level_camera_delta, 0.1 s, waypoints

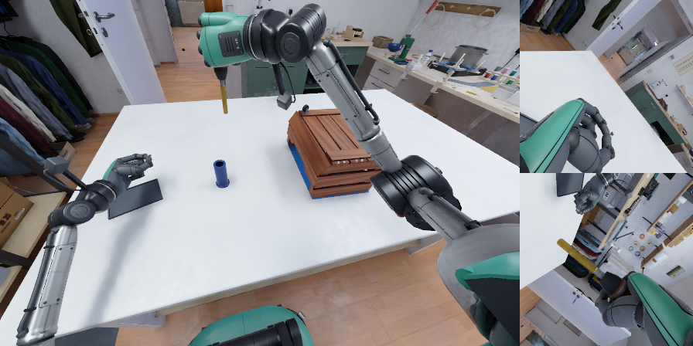R -93 100 465, -31 12 94, -93 15 -32, 0, tips 34 65 102, 20 39 66, 6 37 66, -10 34 62, -22 32 59. L -308 369 386, 71 12 70, 70 -22 -68, 0, tips 18 -40 106, 19 -52 108, 6 -45 64, -10 -42 58, -22 -41 52. Base. Head -14 37. Camera 1243, 3 74 67, 100 -4 0

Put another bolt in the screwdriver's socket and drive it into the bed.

R457521500500500500500t500500500i501507491m499510493r499510492l501507488 L521503510517513494500t500496499i501503498m500500501r500500500l501502501 B500500500
